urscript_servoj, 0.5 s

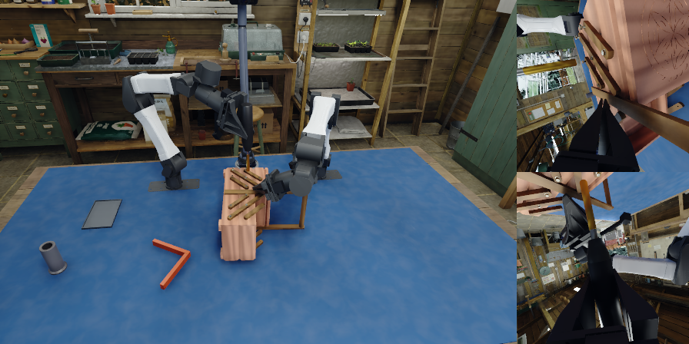R joints 53 -30 110 26 94 1, 274 -31 323, 63 73 -28, -76 66 0, 35. L joints 27 28 76 59 29 -1, 348 -13 173, -27 -84 -46, 45 31 -84, 3. Camera 1113 -134 744, -82 14 -55, 15 99 2
servoj([0.9297, -0.5155, 1.9237, 0.4481, 1.6399, 0.0254]) # right
rq_move(137) # right
servoj([0.4682, 0.4888, 1.3309, 1.0358, 0.5013, -0.0127]) # left
rq_move(245) # left

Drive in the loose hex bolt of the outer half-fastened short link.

servoj([0.9703, -0.5791, 1.9259, 0.5347, 1.5295, -0.0127]) # right
rq_move(171) # right
rq_move(242) # left
